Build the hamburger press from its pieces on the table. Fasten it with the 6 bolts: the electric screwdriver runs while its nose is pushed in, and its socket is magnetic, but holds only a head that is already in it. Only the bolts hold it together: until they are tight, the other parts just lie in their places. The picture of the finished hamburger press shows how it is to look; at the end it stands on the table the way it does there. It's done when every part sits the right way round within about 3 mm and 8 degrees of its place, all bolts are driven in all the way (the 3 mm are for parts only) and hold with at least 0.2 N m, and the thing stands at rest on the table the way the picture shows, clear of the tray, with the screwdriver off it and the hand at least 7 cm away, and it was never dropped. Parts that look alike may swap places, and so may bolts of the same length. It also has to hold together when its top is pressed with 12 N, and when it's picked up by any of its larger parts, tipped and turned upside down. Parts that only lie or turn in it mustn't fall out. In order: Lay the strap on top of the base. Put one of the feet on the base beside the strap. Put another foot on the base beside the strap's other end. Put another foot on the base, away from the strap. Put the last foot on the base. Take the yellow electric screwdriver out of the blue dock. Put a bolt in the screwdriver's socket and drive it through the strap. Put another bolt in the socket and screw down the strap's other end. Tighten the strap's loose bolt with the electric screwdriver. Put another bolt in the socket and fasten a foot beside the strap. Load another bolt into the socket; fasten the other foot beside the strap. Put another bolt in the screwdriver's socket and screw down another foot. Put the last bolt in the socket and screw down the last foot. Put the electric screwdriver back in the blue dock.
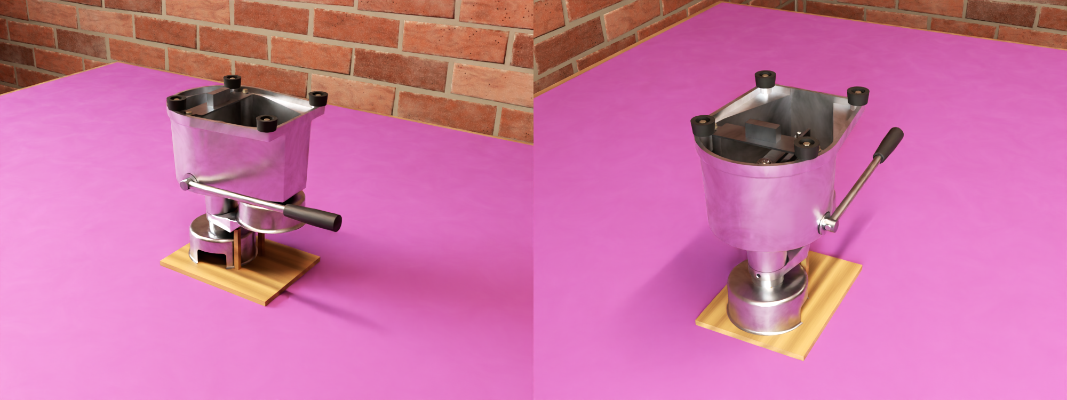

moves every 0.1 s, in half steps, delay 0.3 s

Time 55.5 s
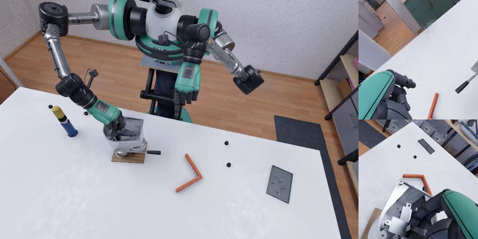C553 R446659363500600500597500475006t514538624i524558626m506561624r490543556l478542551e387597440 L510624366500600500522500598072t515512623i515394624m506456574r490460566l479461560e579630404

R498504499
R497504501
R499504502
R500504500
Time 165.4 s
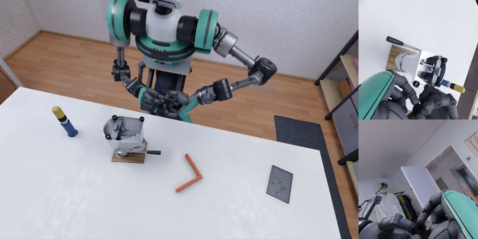C553 R496634373592501460467445423008t517529606i518561608m507543573r490540566l479539559e427689476 L493634375409501542521416549007t517469607i518439608m507455563r490457556l478458551e602635425

Rm500500497r500500497l501501498
Rm500500497r500500497l500500498
Rm500500497l500500498
Rm500500497r500501497l500500498
Rm500500497l500501498
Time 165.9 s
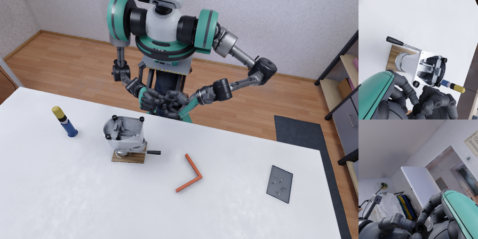C553 R497634373592501460467445423006t518531606i518561608m507544567r490540560l479540554e427689476 L493634375409502542521416549006t517469607i518439608m507455563r490457556l478458551e602635425

Rm500501498
Rt500504498m500501498r500501499l500501499
Rm500501499l500501499
Rr499501499 Lt500496498
Rr499501499 Lt500498499i501503498
Lt500501500i500499500
hold
Rr500501500 Lt500502500i500498500
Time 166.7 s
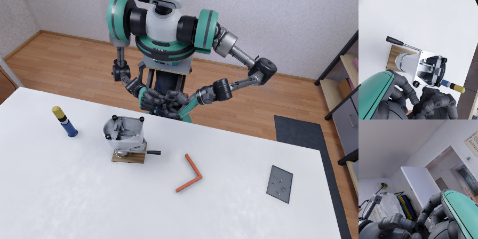C553 R496634373592501460467445423007t518531606i518561608m507545563r490542557l478541551e427689476 L493634375409501542521416549006t518469607i518439608m507455563r490457556l478458551e602635425

Lt500503500i500498500
Lt500504500i500497500
Lt500505501i499494500m500501505r500500503l500501501
Lt499503500m500501506r500502506l501502505
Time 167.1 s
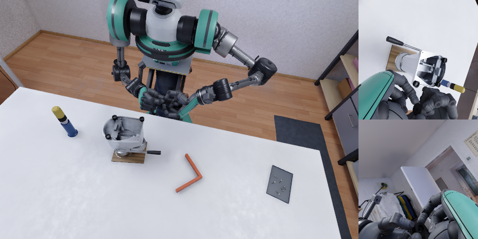C553 R496634372592501460467445423007t518531606i518561608m507545563r490543556l478541551e427689476 L493634375409502542521416549009t518470607i518438608m507455563r490457556l478458551e602635425

Lm500500506r500501503l500502504
Lm499500506r500502505l501502504
Lm499500505r500501504l500501504
Lr500501504
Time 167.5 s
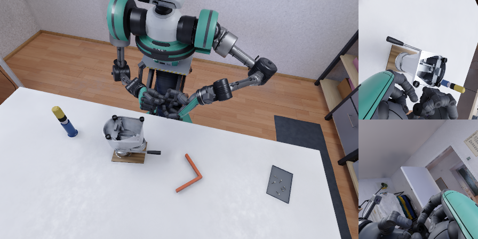C553 R496634373592501460467445423006t518532606i518561608m507545563r490543556l478541551e427689476 L493634375409502542521416549015t518475607i517433608m507456566r490457558l478459551e602635425

Lm500500502l500500503
Lr500500502
hold
hold
